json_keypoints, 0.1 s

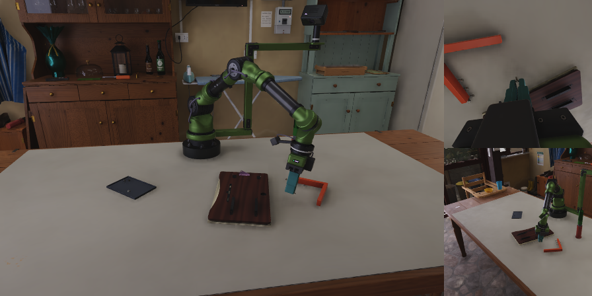R 464 243 46, 1 -17 -98, 83 -55 11, 6. Camera 1257 -93 507, -92 14 -36, 15 99 0
{"arm": {"points": [462.5, 264.0, 164.5, 452.8, 250.5, 45.0, 474.6, 236.0, 47.7]}}

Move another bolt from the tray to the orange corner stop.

{"arm": {"points": [474.5, 299.7, 159.5, 464.0, 286.8, 39.9, 486.3, 271.1, 42.8]}}
